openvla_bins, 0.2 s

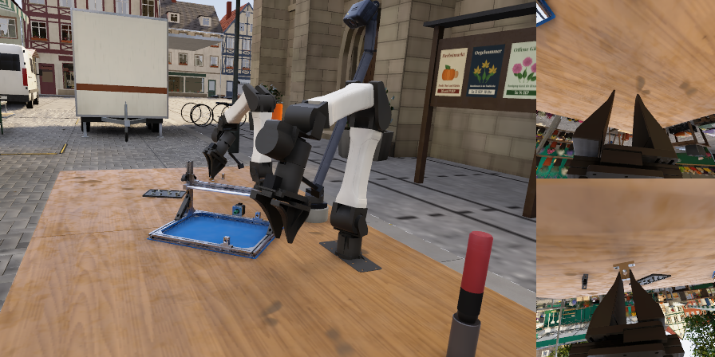R -244 -13 1731, -53 82 -22, 63 21 -75, 13. L 36 120 835, -29 96 -4, 68 18 -71, 34. Camera 408, 5 -98 -21

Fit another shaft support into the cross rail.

107 126 122 131 121 123 27 128 128 128 128 128 128 115
